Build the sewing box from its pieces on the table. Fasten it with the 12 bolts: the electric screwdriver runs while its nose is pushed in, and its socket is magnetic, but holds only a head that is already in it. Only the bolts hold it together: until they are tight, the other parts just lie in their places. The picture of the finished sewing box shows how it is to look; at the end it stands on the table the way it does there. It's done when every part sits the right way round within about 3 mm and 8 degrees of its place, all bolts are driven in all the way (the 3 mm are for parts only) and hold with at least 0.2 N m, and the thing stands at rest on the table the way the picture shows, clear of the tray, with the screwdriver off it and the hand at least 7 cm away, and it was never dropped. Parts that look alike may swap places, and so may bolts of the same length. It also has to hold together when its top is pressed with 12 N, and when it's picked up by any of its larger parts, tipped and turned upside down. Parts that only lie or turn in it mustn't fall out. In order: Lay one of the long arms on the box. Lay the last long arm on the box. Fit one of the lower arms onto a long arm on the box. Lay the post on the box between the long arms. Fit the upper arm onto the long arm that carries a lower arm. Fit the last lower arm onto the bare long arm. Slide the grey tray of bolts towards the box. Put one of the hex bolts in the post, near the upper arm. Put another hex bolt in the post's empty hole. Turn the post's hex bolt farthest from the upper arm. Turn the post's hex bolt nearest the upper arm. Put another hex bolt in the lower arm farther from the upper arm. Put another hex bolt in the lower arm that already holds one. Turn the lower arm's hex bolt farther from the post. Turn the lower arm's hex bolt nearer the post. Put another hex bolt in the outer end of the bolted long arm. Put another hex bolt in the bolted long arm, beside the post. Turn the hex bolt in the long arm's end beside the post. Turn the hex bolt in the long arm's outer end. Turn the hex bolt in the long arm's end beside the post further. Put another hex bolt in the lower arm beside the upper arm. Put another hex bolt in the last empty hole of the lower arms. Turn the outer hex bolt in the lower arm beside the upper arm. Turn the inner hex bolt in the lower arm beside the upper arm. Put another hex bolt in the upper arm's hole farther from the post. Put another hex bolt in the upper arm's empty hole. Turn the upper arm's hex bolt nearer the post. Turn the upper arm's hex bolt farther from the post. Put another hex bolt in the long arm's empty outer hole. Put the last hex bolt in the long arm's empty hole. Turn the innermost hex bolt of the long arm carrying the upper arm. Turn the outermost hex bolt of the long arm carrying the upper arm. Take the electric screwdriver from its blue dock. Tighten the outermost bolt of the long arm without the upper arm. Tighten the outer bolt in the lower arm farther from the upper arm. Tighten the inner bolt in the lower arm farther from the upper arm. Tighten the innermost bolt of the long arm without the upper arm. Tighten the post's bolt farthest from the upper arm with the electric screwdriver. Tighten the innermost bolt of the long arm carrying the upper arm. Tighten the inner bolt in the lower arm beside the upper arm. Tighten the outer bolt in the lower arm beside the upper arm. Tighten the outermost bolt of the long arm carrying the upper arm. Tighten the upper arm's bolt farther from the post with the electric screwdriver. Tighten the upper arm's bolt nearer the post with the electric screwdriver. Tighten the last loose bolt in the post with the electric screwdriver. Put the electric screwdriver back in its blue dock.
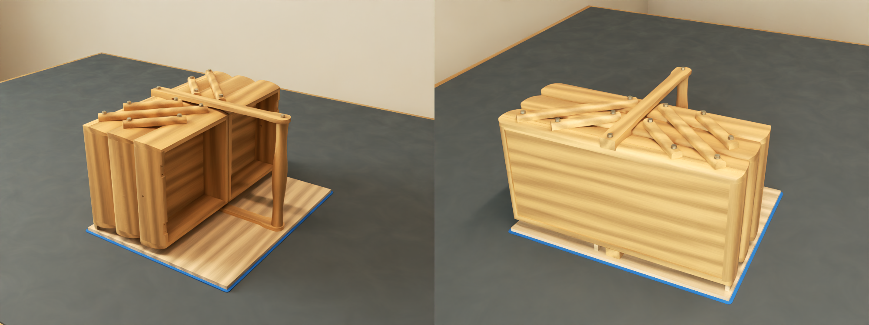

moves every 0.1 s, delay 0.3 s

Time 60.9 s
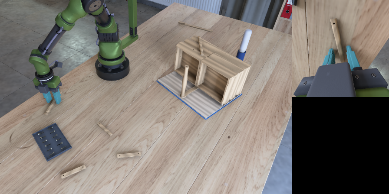C544 R400692443501600500402501519030e454580450

R500500500500500500496
hold
R500500500500500500496
hold
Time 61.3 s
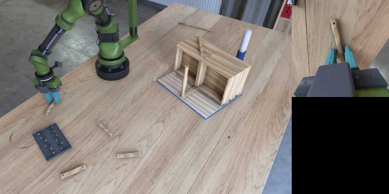C544 R400692443501600500402501519022e454579450

R500500500500500500496
hold
R500500500500500500496
hold
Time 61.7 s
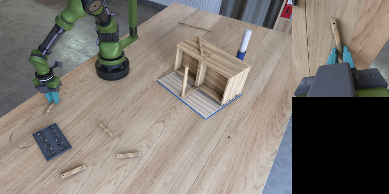C544 R400692443501600500402501519014e454579450

R500500500500500500497
hold
R500500500500500500497
R500500500500500500497
R500500500500500500497
R500500500500500500497
R500500500500500500497
hold
R500500500500500500497
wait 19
R500497500
R500492500
R503485495500499500500
R507479490500497500500
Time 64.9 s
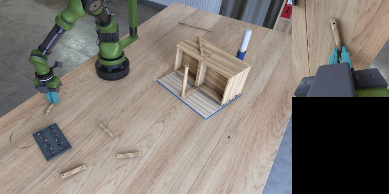C544 R400692443500600500402500519012e454579450

R514478480500494500500
R522482469500490500500e523496507
R528485463500488500500
R532487463500488500500
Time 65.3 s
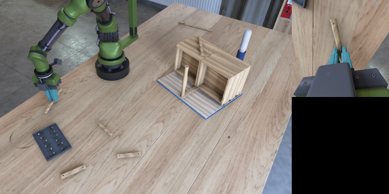C544 R402686441500600500402500517012e458577454

R534487465500488500500
R536487467500488499500
R538487469500488499500e519499507
R541488472500488500500
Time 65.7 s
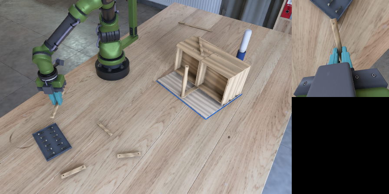C544 R413679427500600500400500501012e468575457

R543489474500489500500
R545489476500489499500
R545489479500489499500
R546489482500489500500e516500509
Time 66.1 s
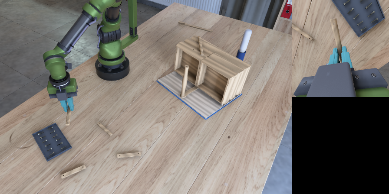C544 R429674414500600501401500483012e476574460

R547488484500489500500
R546488486500489500500
R547488489500489499500
R549490491500489499500e514501509
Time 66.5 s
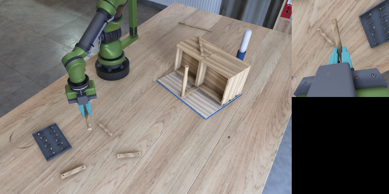C544 R448669405500600501405501468012e482574464

R549490494499489500500
R549490497499490500500
R549490501500490500500
R548491503500490500500
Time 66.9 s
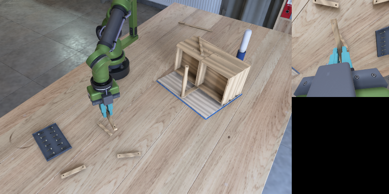C544 R469664400500600501412501452012e488574468

R548490505500490499500
R548489507500490499500
R548489509500490500500
R547489510500490500500e513504509
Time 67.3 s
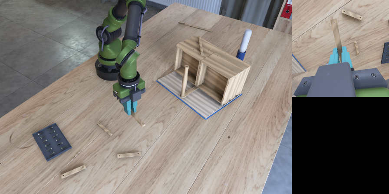C544 R490660400500600500420500440012e493574473

R548490513501490500500
R547490516500490500500
R546490518500491499500
R546489520500491499500
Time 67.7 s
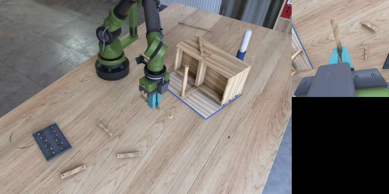C544 R510655403500600500430500429012e497575477

R545490522500490500500
R543490524500490500500
R540491526500491500500
R540492528500491500500e510504512
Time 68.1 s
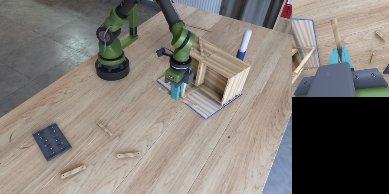C544 R530650411500600500441500419012e501576481

R539492531500491500500
R537492533500491499500
R536493535501491499500
R536495536501491500500
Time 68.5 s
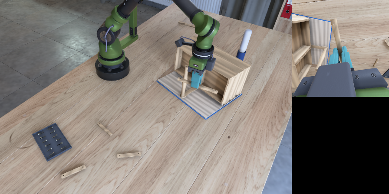C544 R548646422500600500453500412012e505578486

R534497538500491500500e511507515
R532498540500491500500
R530499541500491500500
R529499541500491500500
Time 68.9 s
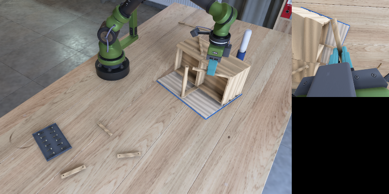C544 R564643437500600501465501406012e508579491

R525501537500492500500
R522502531500494500500
R515505520500496499500
R507508509
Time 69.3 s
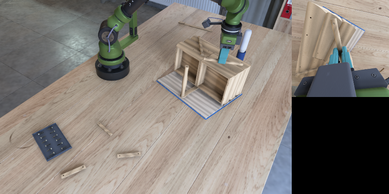C544 R577643454499600500478500402012e512582497

R501507503
hold
hold
R500500499
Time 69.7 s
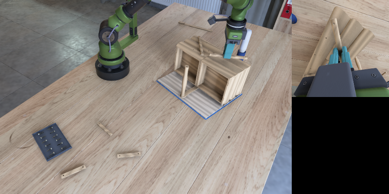C544 R583645463500600500484500401012e515584500

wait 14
R500501500
R500503500
R500504500
R500505500
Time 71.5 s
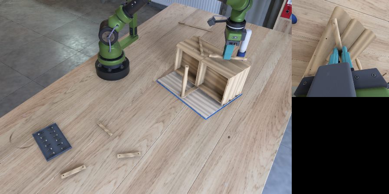C544 R583646463500600500484500401012e515584500

R500505500
R500504500500499501500
R500503500
R500503499500500500500
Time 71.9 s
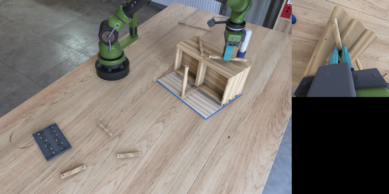C544 R583647463500600500484500401012e515584500

R500503500
R500502500
hold
R500501500
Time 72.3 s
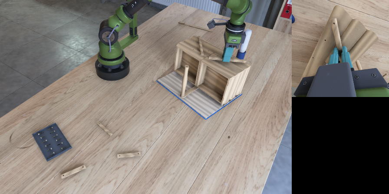C544 R583649463499600500485500401012e515585500

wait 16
R500501501
R500502501
hold
R499501500
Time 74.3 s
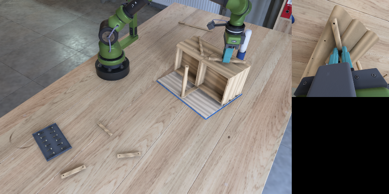C544 R583649463499600500485500401012e515585500

hold
hold
hold
hold
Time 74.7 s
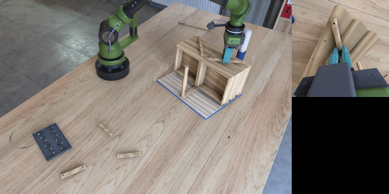C544 R583650463500600500485500401012e515585500

hold
hold
hold
hold
hold
hold
hold
hold
hold
R501500500
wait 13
R500500500500500500508
hold
hold
hold
hold
hold
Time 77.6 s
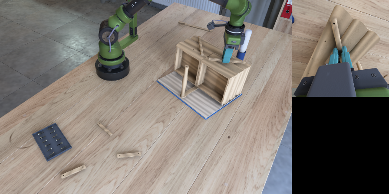C544 R583650463500600500485500401012e515585500

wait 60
R500497500
R500493500500500500504
R497486497
R493480493500500500518
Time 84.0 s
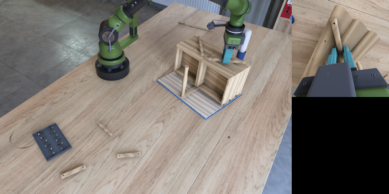C544 R583650463500600500485500401020e515585500

R485483485500499500500
R475492476500497500530e487488496
R467500470500497500500
R464504468501497500508
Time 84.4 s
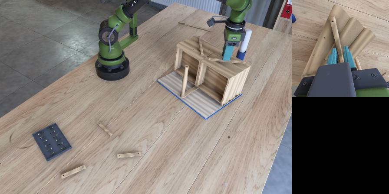C544 R582645462500600500485500401020e514583499

R464506467500497500500
R465507467500497500500
R465510467500497501500
R464514467500497501500
